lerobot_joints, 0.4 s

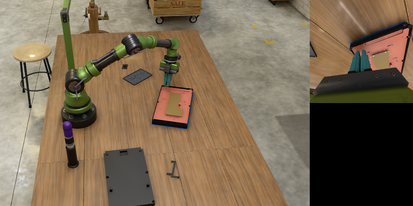R joints -2 55 39 71 -65 93 135, 464 169 817, -12 -19 -97, 87 -50 -1, 6. Camera 143 -1389 1902, 13 78 -61, 99 -14 3
{"j1.pos": -1.8, "j2.pos": 54.6, "j3.pos": 38.6, "j4.pos": 71.3, "j5.pos": -65.5, "j6.pos": 93.2, "j7.pos": 135.5, "grip.pos": 7}

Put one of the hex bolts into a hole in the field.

{"j1.pos": -1.8, "j2.pos": 55.0, "j3.pos": 38.5, "j4.pos": 71.4, "j5.pos": -65.3, "j6.pos": 92.7, "j7.pos": 135.7, "grip.pos": 0}
